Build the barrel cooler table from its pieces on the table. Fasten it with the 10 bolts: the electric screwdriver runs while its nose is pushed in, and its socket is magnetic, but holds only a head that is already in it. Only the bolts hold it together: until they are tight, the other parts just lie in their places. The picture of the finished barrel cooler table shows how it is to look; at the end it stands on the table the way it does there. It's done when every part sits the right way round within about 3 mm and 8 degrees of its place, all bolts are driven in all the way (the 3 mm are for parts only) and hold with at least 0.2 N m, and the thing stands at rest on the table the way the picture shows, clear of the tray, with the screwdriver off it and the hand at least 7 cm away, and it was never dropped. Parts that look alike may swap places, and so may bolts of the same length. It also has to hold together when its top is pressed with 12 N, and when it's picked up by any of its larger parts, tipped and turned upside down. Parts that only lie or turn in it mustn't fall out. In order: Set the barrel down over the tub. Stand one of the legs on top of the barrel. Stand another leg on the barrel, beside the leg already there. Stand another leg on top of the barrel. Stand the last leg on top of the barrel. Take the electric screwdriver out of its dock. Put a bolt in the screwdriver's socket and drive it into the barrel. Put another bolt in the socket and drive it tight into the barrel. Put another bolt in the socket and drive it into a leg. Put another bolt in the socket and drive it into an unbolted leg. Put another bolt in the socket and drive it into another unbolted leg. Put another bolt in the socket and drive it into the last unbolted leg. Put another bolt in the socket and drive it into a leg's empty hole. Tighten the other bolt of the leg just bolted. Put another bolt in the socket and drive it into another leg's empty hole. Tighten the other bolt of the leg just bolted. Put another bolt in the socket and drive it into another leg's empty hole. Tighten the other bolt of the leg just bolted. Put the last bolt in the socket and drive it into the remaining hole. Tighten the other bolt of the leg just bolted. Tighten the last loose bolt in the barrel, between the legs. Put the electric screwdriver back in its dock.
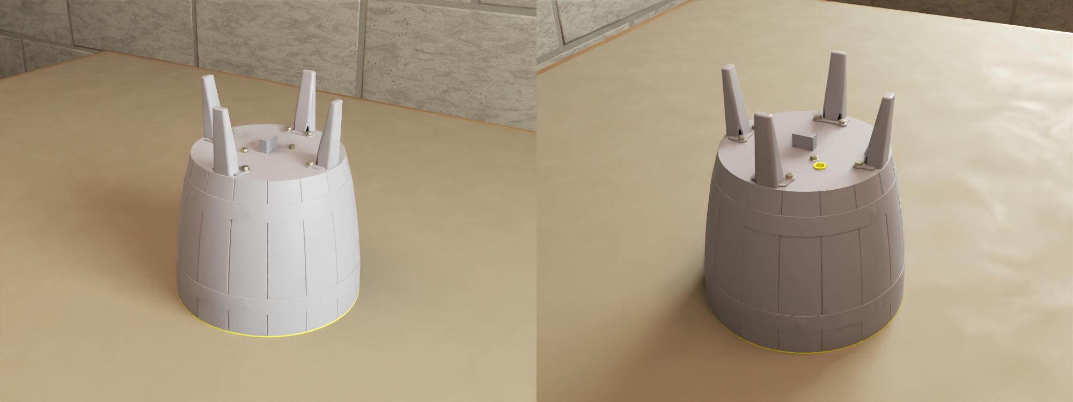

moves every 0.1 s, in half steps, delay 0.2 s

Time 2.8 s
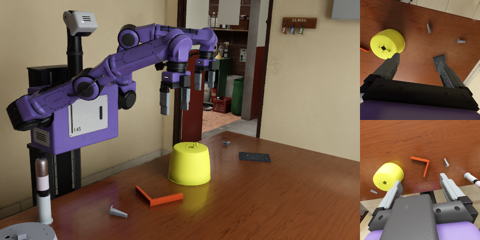C515 R499573541501600501442501418094e426554556 L530569652501600499561500580094e446517650

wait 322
R500496500 L500496500
R500488500e500488500 L500488500e500488500
R500474500e500474500 L500474500e500474500
R500458500e500456500 L500458500e500456500
R500442500e500442500 L498444501e500442500
R500430500e500430500 L498432501e500430500
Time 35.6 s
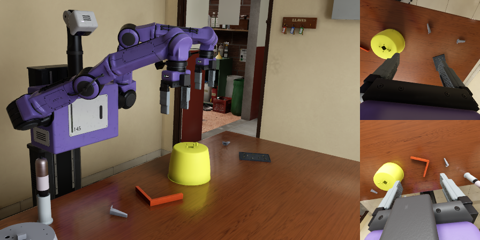C515 R500571541501600501442501418094e426552556 L530567652501600499561500579094e446515650

R500420500e500420500 L498420501e500420500
R500412500e502412499 L500412500e499408498
R502406499e504406501 L500408500e501398498
R502404499e506400500 L500406500e501388496
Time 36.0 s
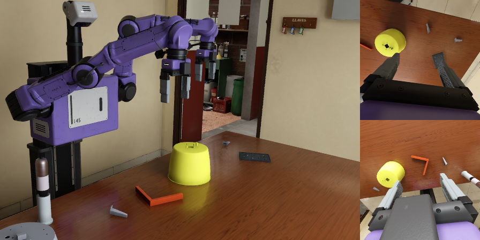C515 R499560541502600501442502418094e425539556 L530555652502600499561500580094e446504650

R504404499e510398499 L500406500e500380494
R506406498e514396498 L500410500e500374492
R508414498e518400499 L500416500e499372490
R508422498e520406499 L500428500e499372488
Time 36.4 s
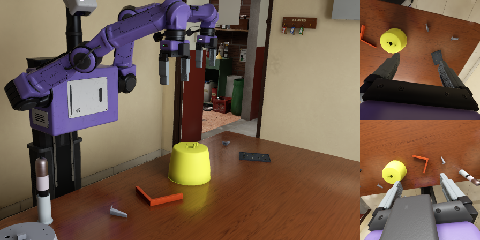C515 R499547542505600500442503418094e424529556 L530542652502600499561499580094e446496651

R510436497e522416498 L500440500e500378485
R510448497e524430498 L502454499e500390484
R512466497e524446498 L502470499e500406484
R510480497e522462496 Le500426485
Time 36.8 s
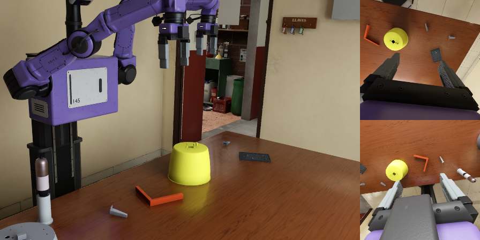C515 R498535542506600500442503418094e423518556 L530530652502600499561500580094e446486652

Re518476497 Le499446488
hold
hold
hold
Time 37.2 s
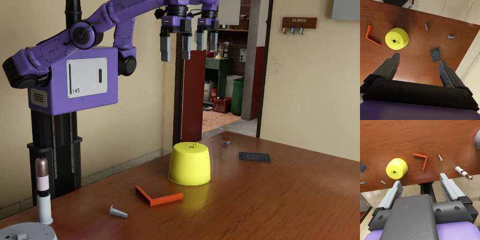C515 R499530541502600501442502419094e425512556 L530526652501600499561500580094e446476650

hold
hold
hold
hold
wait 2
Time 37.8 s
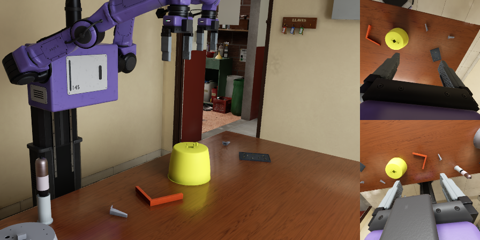C515 R499530541501600501442501418094e426511556 L530526652501600499561500580094e446474650

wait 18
R499504496500502500486e491484496
R494516483502510501500
R484530463506518500475
R476548438510530499500
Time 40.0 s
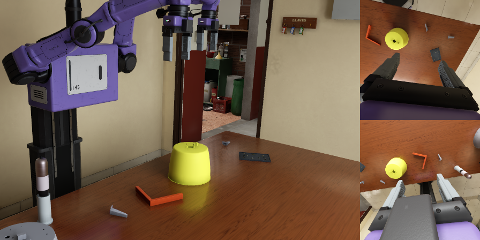C515 R499531541501600501442501419080e425511556 L530526652501600499561500580094e446474650

R469560419512538499483e450442466
R465568406514546498500
R462570400513548501492
R455570400513550501500
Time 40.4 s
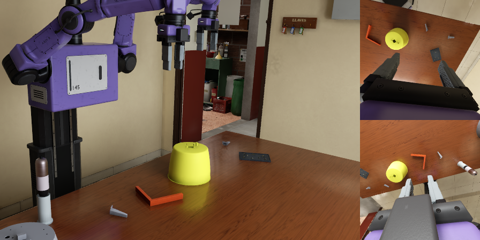C515 R496538532501600506429505429038e418501551 L530526652501600499561500580094e446474650

R452570403511550501500
R446568403509550502500
R441566402509550502500
R439564400507550502500
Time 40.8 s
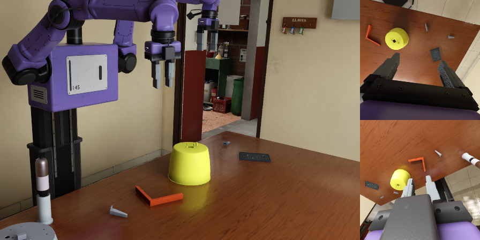C515 R489550516503599513413509452030e412497545 L530526652501600499561500580094e446474650

R439562400506550500500
R437560401504548501500
R435560401505548503500
R431558400503548503500
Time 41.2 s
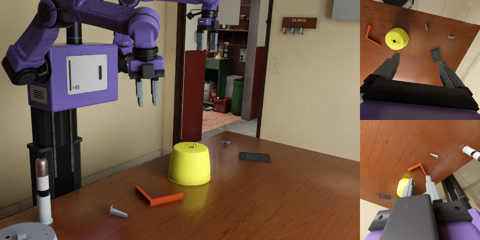C515 R478561498507599516402510481030e406496536 L530526652501600499561500580094e446474650

R431558400501548504500
R429556401501548504500
R429556401499548504500
R427554401499546504500
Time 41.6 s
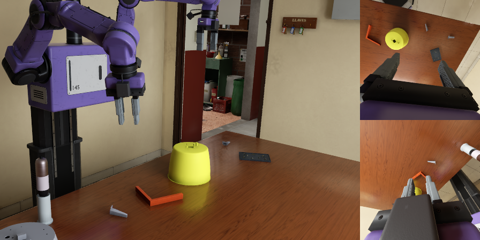C515 R469569485509598516400508504030e403498531 L530526652501600499561500580094e446474650

R424554400499546504500
R422554398497544505500
R420554399497544505500
R417552402496542507500
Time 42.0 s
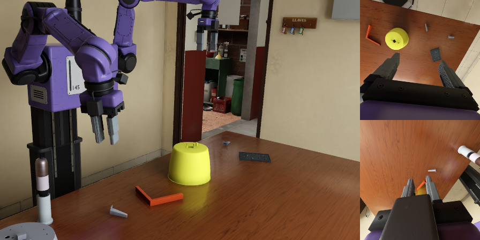C515 R457578469510599514405506530030e400501524 L530526652501600499561500580094e446474650

R415550404494542508500
R411550405492542508500
R412550407492540508500
R410550410490538511500
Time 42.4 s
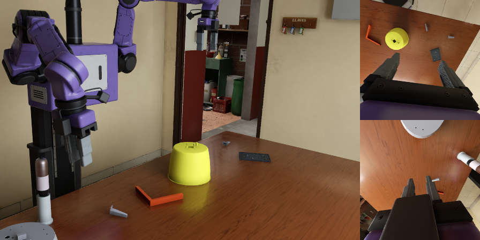C515 R444586453509599509414503551030e397507517 L530526652501600499561500580094e446474650

R409550412490538511500
R409550414490536511500
R416552425490532511500
R437560442492522508500
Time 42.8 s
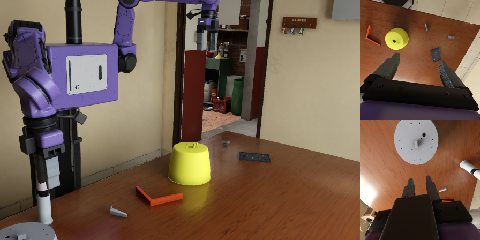C515 R430594439505600503427502569030e394515510 L530526652501600499561500580094e446474650

R461564463493514506500
R483558482
R496544493
R500526500
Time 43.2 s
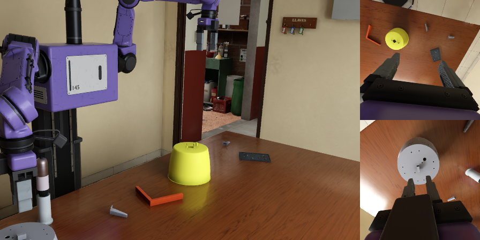C515 R419604429501600499436501577030e392524505 L530526652502600499561500580094e446474650

hold
hold
hold
hold
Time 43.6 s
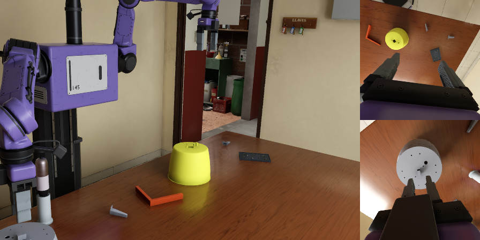C515 R419608429501600498437502578030e392528505 L530526652501600499561500580094e446474650

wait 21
R499510498
R499526496
R498542494
R498552494
R497550497
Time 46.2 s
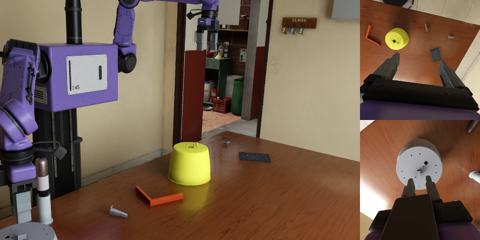C515 R419610429501600498437502577030e392529504 L530526652501600499561500580094e446474650

R497542497500502500500
R499530498
R502518499
R502512499
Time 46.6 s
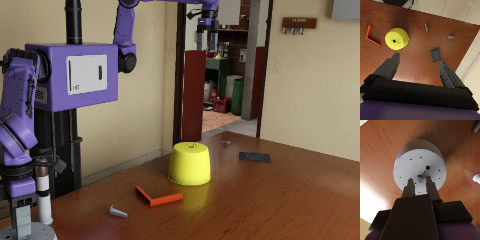C515 R419618428501600499437502578030e392535503 L530526652501600499561500580094e446474650

R500508500
R500506500
R500504500
R500504500
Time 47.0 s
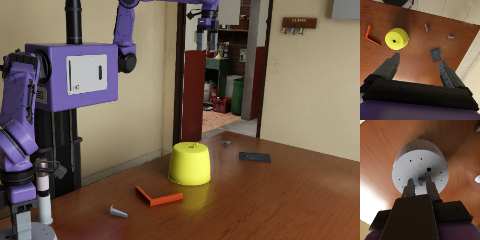C515 R419620428501600498437502578030e392537503 L530526652501600499561500580094e446474650

hold
hold
hold
hold
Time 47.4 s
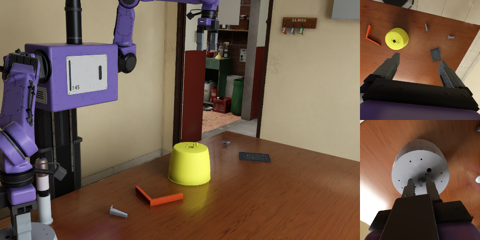C515 R419621428501600498437502578030e392538503 L530526652501600499561500580094e446474650

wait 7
R500498500500500500470
hold
hold
hold
R500500500
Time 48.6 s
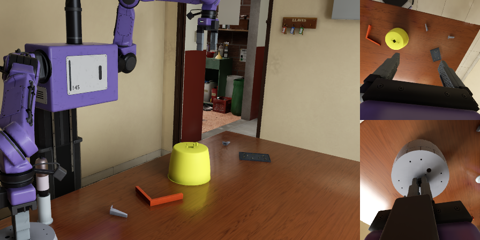C515 R419621428501600498437502578007e392538503 L530526652501600499561500580094e446474650

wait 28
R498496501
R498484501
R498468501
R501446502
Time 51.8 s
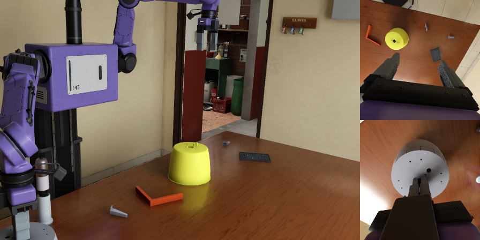C515 R419621428501600498437502578007e392538503 L530526652501600499561500580094e446474650

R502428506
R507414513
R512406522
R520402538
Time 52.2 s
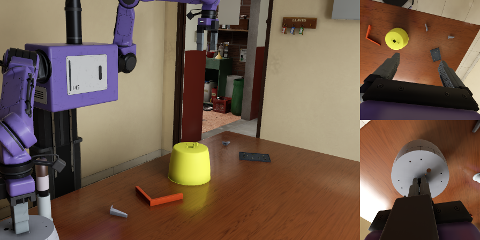C515 R419613428501600498437502578008e392530504 L530526652501600499561500580094e446474650

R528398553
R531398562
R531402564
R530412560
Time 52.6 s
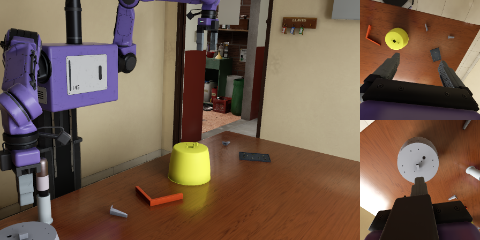C515 R422597434501600498437502578000e393515510 L530526652501600499561500580094e446474650

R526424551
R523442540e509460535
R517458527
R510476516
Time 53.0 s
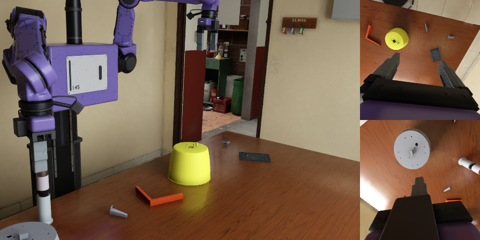C515 R427585442501600498437502578000e393505516 L530526652501600499561500580094e446474650

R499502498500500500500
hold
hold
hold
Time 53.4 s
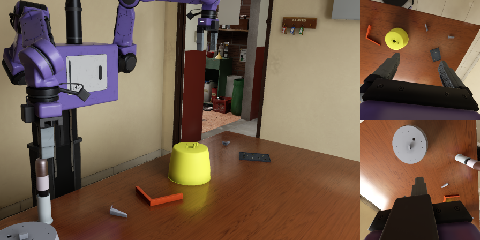C515 R429579445501600498437502578000e394502519 L530526652501600499561500580094e446474650

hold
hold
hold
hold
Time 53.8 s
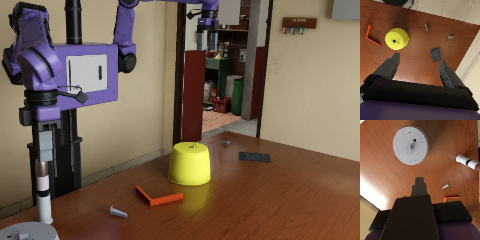C515 R428581444501600498437502578000e394503519 L530526652501600499561500580094e446474650

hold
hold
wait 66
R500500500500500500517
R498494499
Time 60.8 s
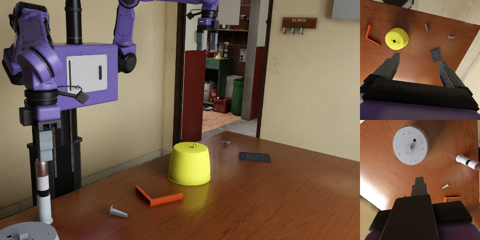C515 R428581444501600498437502578000e394503519 L530526652501600499561500580094e446474650

R495486495502500499530
R490502486504502499500
R486528479506502500500
R481554474507504502500
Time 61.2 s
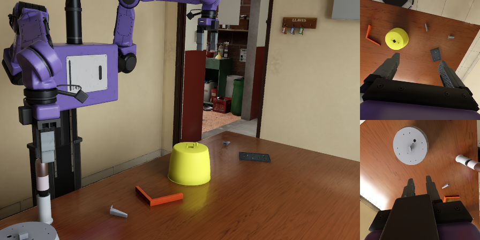C515 R428580444501600498437502578030e394503518 L530526652501600499561500580094e446474650

R480566472507502502500
R478570471503502505500
R478568471
R477568469499502504500
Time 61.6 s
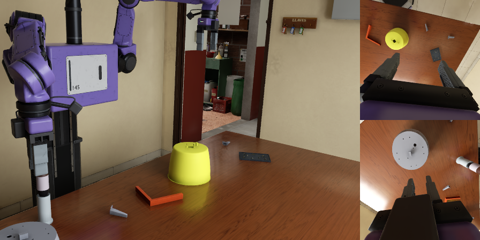C515 R425587440500600502439498579030e394509514 L530526652501600499561500580094e446474650

R481568468
R483570465496500499500
R484568463493496498500
R487560466493496496500
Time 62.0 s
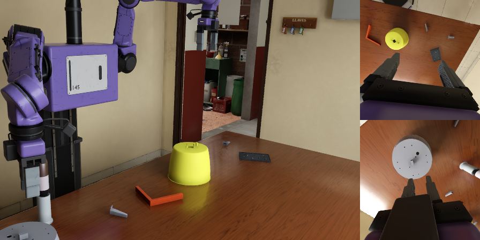C515 R422598435498600503439497579030e394518509 L530526652501600499561500580094e446474650

R491548473495496495500
R495530483497496495500
R497516490497498497500
hold
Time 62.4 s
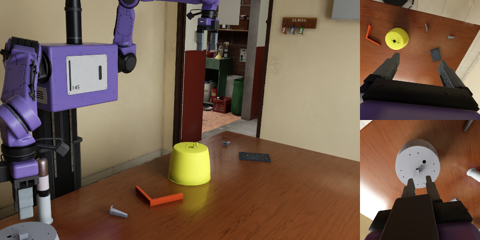C515 R420608430500600500438500578030e393527505 L530526652501600499561500580094e446474650

hold
hold
hold
hold
hold
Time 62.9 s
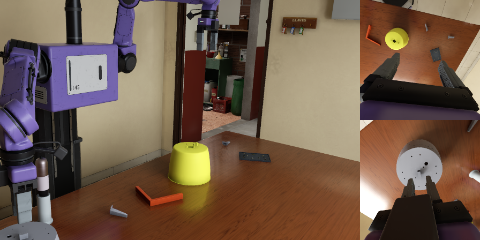C515 R420609429501600499437502578030e392528505 L530526652501600499561500580094e446474650

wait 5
R500502500
R500516500
R499532498
R499546498
R499550496
R499546498
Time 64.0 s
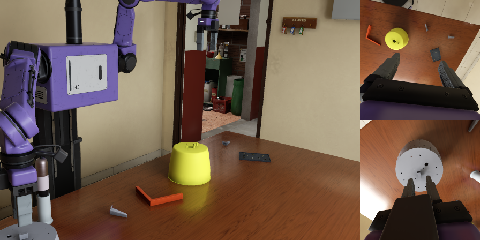C515 R420612429501600499437501578030e392529504 L530526652501600499561500580094e446474650

R499534498
R500522500
R500512500
R500508500
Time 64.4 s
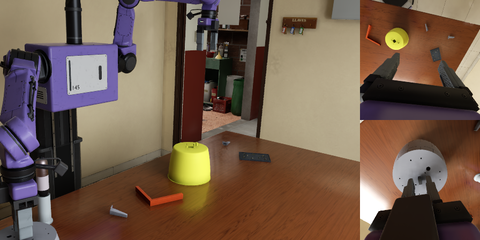C515 R420619429501600499437501578030e393535504 L530526652501600499561500580094e446474650

R500506500
R500506500
R501506498
hold
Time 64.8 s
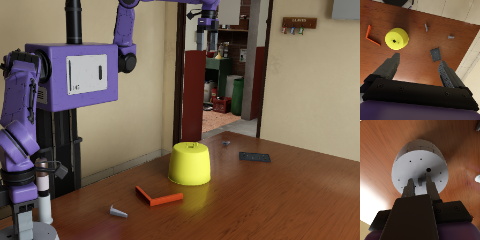C515 R420620429501600499437502578030e393536503 L530526652501600499561500580094e446474650

hold
hold
hold
hold
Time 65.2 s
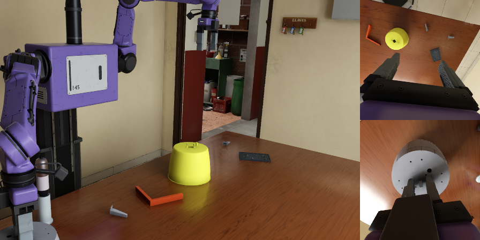C515 R420621428501600499437502578030e393538503 L530526652501600499561500580094e446474650

hold
hold
hold
hold
hold
R501500502500500500470
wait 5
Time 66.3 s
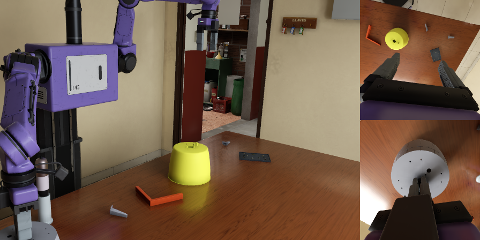C515 R420621429501600498437502578007e393537503 L530526652501600499561500580094e446474650

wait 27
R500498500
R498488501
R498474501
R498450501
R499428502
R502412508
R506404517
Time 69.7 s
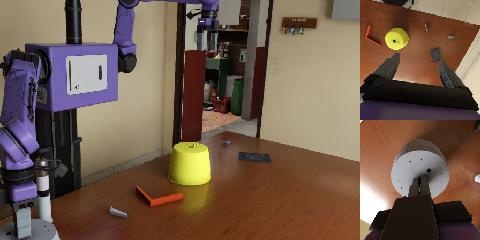C515 R420618429501600499437502578007e393535504 L530526652501600499561500580094e446474650

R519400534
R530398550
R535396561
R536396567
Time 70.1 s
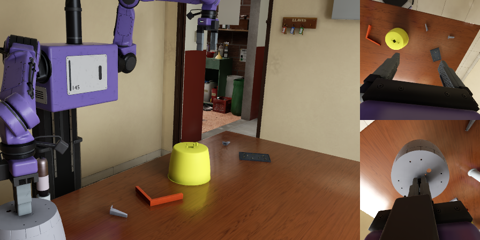C515 R421604431501600498437502578007e392523506 L530526652501600499561500580094e446474650

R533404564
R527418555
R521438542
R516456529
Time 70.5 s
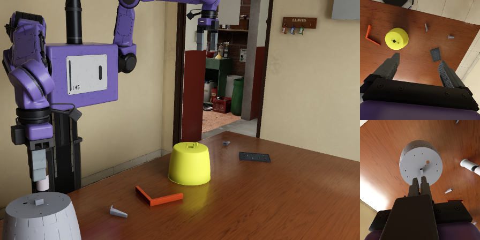C515 R427586441501600498437502578003e394505516 L530526652501600499561500580094e446474650

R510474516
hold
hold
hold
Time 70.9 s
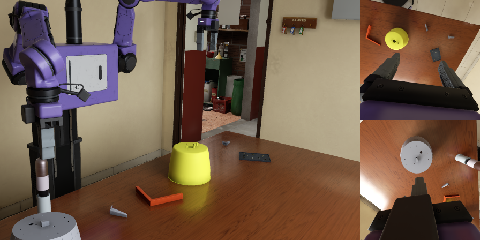C515 R429579446501600498437502578000e394502519 L530526652501600499561500580094e446474650

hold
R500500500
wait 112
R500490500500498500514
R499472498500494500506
